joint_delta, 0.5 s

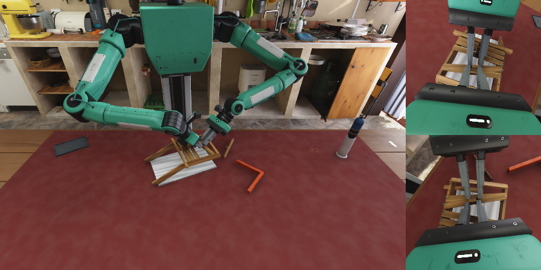R joints 53 30 -76 99 -92 68 -59, 471 5 96, -27 52 -81, 88 47 0, 16. L joints 55 48 -95 119 -141 24 19, 462 36 100, 28 -74 -61, -93 -36 0, 16. Torso joints 693. Base. Camera 1194 -165 700, -77 21 -60, 25 97 1

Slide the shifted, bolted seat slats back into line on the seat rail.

R499506502503498496508484 L499496498496500502500484 B500500500
